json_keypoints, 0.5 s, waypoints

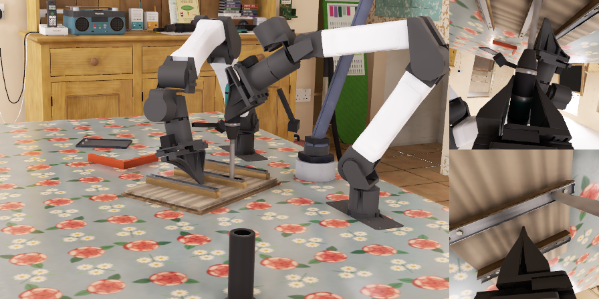R 320 27 29, -10 29 -95, -43 85 30, 0. L 255 53 180, 52 -66 -54, 78 62 1, 34. Camera 938 1542 473, -40 -89 -22, -92 40 2
{"right": {"points": [331.9, -7.0, 143.3, 324.6, 18.9, 25.9, 316.0, 36.0, 31.9]}, "left": {"points": [192.5, 131.8, 244.5, 276.7, 69.8, 179.7, 234.1, 36.1, 179.4]}}

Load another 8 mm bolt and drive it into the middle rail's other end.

{"right": {"points": [331.9, -7.1, 143.4, 324.5, 19.0, 26.1, 315.9, 36.0, 32.1]}, "left": {"points": [192.8, 131.4, 244.0, 272.9, 66.3, 178.9, 238.3, 39.0, 178.7]}}
